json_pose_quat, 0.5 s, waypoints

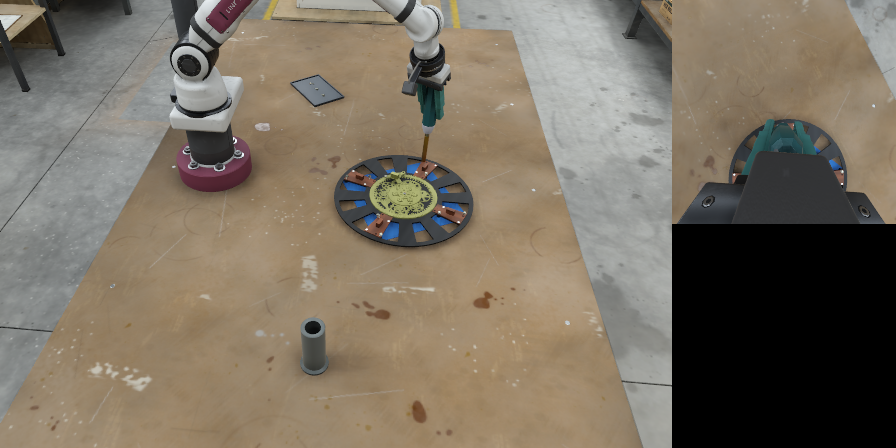R 496 76 907, 18 29 -94, 85 -53 0, 28. Camera 385 -996 1563, -7 72 -69, 100 10 0
{"arm": {"position": [0.496, 0.076, 0.907], "rotation": [0.085, -0.860, -0.479, -0.154], "gripper": 0.028}}

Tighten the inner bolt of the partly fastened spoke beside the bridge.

{"arm": {"position": [0.496, 0.076, 0.904], "rotation": [0.084, -0.860, -0.478, -0.154], "gripper": 0.000}}
